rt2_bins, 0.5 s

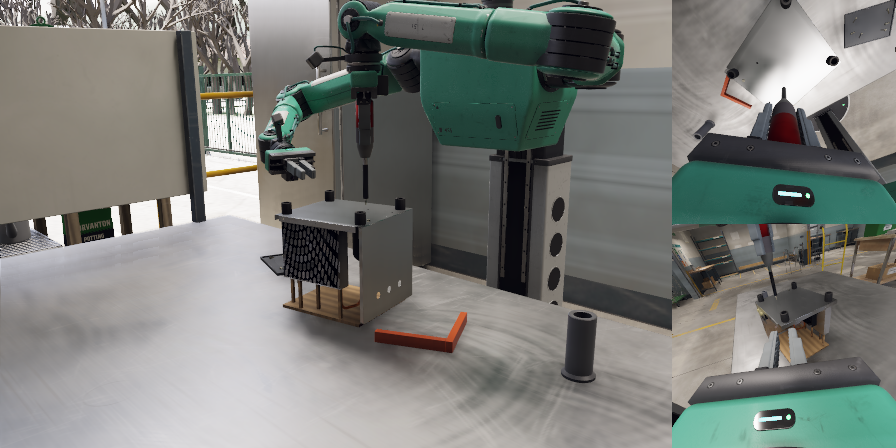R 503 -185 229, 26 95 -19, 96 -26 0, 15. L 543 45 325, 0 0 -100, -70 -72 0, 34. Camera 1343 865 438, -64 -73 -24, -75 67 -3

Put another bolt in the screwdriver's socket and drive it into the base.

0 128 128 128 128 128 128 221 128 128 126 128 128 128 199
